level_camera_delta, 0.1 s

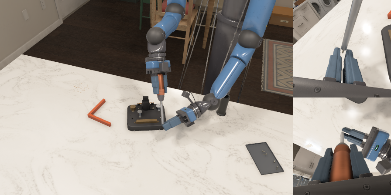R 54 693 797, 8 80 -60, 80 31 52, 32. L 79 813 709, -88 26 -39, -17 60 78, 10. Base. Camera 1674, 0 68 74, 100 0 0

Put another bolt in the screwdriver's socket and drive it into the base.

R500499501500500500468 L501500500 B500500500
